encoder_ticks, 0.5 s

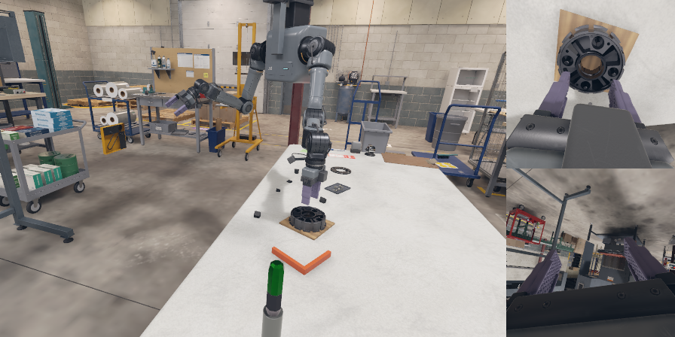R joints 4 15 -8 114 4 -64 -9, 592 -279 322, 81 -9 -58, -14 93 -35, 94. L joints 15 14 42 72 13 -93 50, 394 609 110, 1 -1 -100, 95 30 1, 60. Torso joints 558. Base. Camera 1094 1241 549, -54 -77 -34, -83 56 4
2091,2220,1958,3349,2096,1324,1949,94,2218,2206,2529,2872,2198,994,2622,60,558,0,0,2048

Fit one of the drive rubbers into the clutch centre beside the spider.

2090,2220,1959,3349,2095,1324,1949,94,2193,2189,2524,2912,2180,980,2593,56,558,0,0,2048
